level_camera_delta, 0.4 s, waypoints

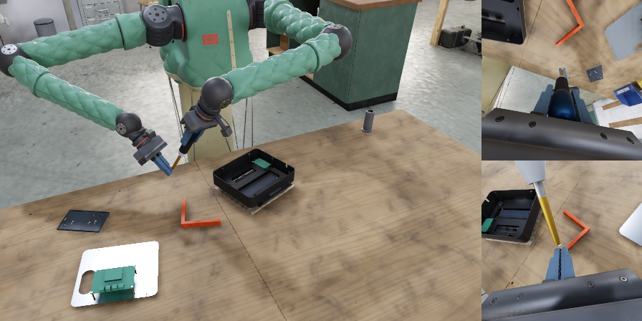R -265 775 1063, 62 72 -32, -46 0 -89, 2. L -173 621 1018, -47 85 24, -69 -18 -70, 34. Camera 913, -1 57 82, 100 2 0

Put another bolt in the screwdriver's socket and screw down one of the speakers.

R498497502500500499499 L500500500500500500466
